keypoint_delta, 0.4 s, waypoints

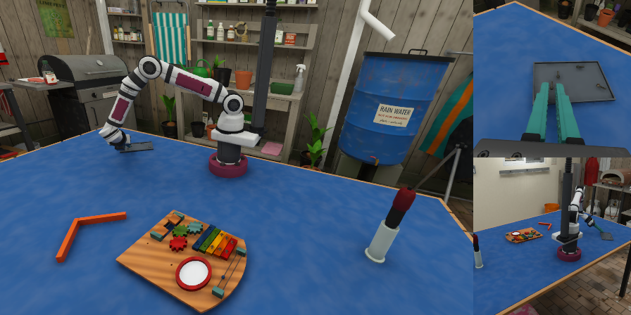R -489 451 936, -21 57 79, 97 1 25, 10. Camera 485, 3 46 89, 100 -7 0

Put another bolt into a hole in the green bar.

R495518513502499501502499500
